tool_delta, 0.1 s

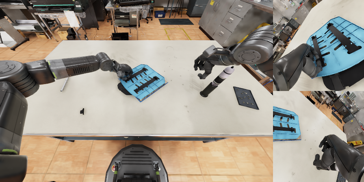R 303 320 339, 0 100 0, 1 0 100, 16, tips 17 26 106, 17 69 108, 6 43 74, -10 40 66, -21 39 60. L -64 468 448, 5 100 4, -75 7 -66, 0, tips 18 -35 106, 19 -54 108, 7 -44 66, -10 -41 59, -22 -41 53. Base. Camera 1252, 0 81 59, 100 0 0

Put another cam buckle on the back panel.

R500500500500500500501t500500500m500500500r500500499l500500500 L502499500t500497499i501502498m500500500r500500500l500500500 B500500500
